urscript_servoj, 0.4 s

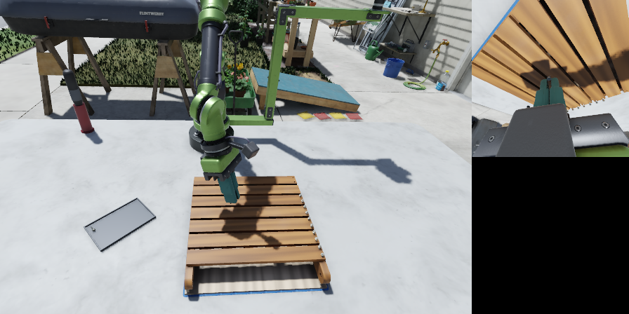R joints -9 16 -11 118 18 44 83, 400 52 107, 21 26 -94, -88 48 -6, 5. Camera 838 10 551, -80 8 -60, 7 100 5
servoj([-0.1591, 0.2824, -0.1910, 2.0543, 0.3220, 0.7764, 1.4454])
rq_move(240)

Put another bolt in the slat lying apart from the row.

servoj([-0.5710, 0.3187, -0.2243, 1.9299, -0.1754, 1.0033, 1.9822])
rq_move(255)
